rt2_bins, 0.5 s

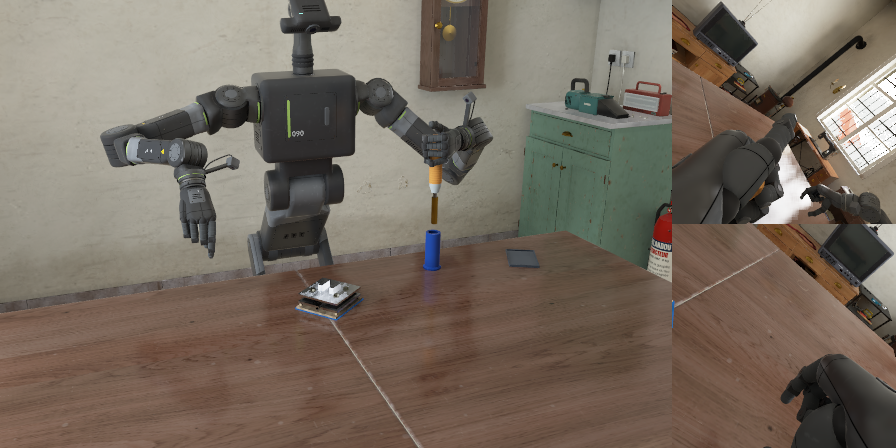R 500 -367 153, 0 1 -100, 100 2 0, 30, tips 16 16 124, 15 78 125, 6 44 74, -10 40 66, -22 39 59. L 444 157 344, -23 -97 -2, -97 23 1, 0, tips 64 -96 80, 21 -34 70, 5 -29 63, -11 -31 66, -29 -49 77. Base. Camera 1864 -495 671, -90 29 -33, 31 95 -2

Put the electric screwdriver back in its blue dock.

0 128 128 128 128 128 128 174 128 128 128 128 128 128 128 128 128 128 128 128 128 128 128 129 125 106 127 127 128 255 128 128 128 128 128 128 128 128 128 128 128 128 128 128 128 128 128 128
